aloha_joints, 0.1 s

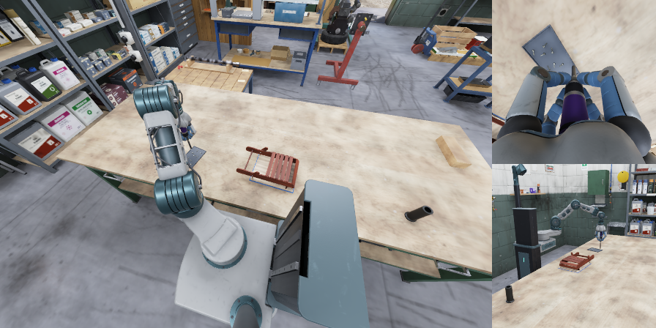R joints 26 33 43 77 -2 59 31, 461 -473 120, 2 1 -100, 3 -100 -1, 22, tips 0 -20 156, 21 0 156, 0 20 156, -20 0 155. Torso joints 576. Base. Head -75 54. Camera -41 92 778, 15 -57 -81, -97 -26 0
[0.453, 0.573, 0.752, 1.345, -0.037, 1.038, 0.550, 0.14, 0.000, -0.020, 0.156, 0.021, 0.000, 0.156, 0.000, 0.020, 0.156, -0.020, 0.000, 0.155, 0.576, 0.000, 0.000, 0.000, -1.310, 0.942]

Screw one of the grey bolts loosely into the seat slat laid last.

[0.469, 0.554, 0.748, 1.349, -0.038, 1.040, 0.427, 0.04, 0.001, 0.005, 0.142, -0.020, -0.010, 0.125, 0.004, -0.010, 0.137, 0.015, -0.010, 0.130, 0.576, 0.000, 0.000, 0.000, -1.309, 0.942]
